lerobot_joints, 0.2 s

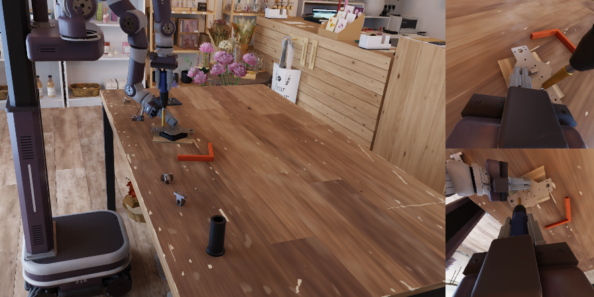R joints -9 25 38 108 0 9 -52, 361 -144 974, 1 0 -100, 86 -50 0, 32. L joints -37 78 45 63 -11 -70 -2, 410 -119 811, 59 -66 -46, -74 -67 0, 4. Torso joints 851. Base. Camera -36 -1694 1426, 36 84 -40, 93 -36 7
{"right_j1.pos": -8.5, "right_j2.pos": 25.0, "right_j3.pos": 37.8, "right_j4.pos": 107.9, "right_j5.pos": 0.5, "right_j6.pos": 8.9, "right_j7.pos": -51.5, "right_grip.pos": 35, "left_j1.pos": -36.7, "left_j2.pos": 78.5, "left_j3.pos": 45.3, "left_j4.pos": 63.4, "left_j5.pos": -10.9, "left_j6.pos": -69.8, "left_j7.pos": -1.7, "left_grip.pos": 4, "t1.pos": 850.5, "forward.pos": 0.0, "left.pos": 0.0, "turn_left.pos": 0.0}

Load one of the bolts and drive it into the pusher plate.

{"right_j1.pos": -8.5, "right_j2.pos": 25.9, "right_j3.pos": 38.0, "right_j4.pos": 107.3, "right_j5.pos": 1.1, "right_j6.pos": 8.7, "right_j7.pos": -52.1, "right_grip.pos": 24, "left_j1.pos": -36.7, "left_j2.pos": 78.7, "left_j3.pos": 45.1, "left_j4.pos": 63.3, "left_j5.pos": -10.9, "left_j6.pos": -69.2, "left_j7.pos": -1.7, "left_grip.pos": 7, "t1.pos": 850.1, "forward.pos": 0.0, "left.pos": 0.3, "turn_left.pos": 0.0}
